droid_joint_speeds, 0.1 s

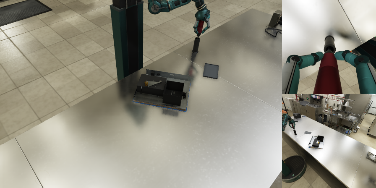R joints -46 5 108 -15 -75 -158, 364 258 171, 0 0 -100, -92 -40 0, 28, tips 0 -22 152, 20 11 152, -20 11 152. Torso joints 798. Base. Camera 1154 -1002 932, -54 48 -69, 67 74 0

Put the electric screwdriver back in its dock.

[0.00, -0.05, -0.22, -0.02, 0.26, 0.07, 0.91, 0.000, 0.000, 0.000, 0.000, 0.000, 0.000, 0.000, 0.000, 0.000, 0.000, 0.000, 0.000, 0.00]
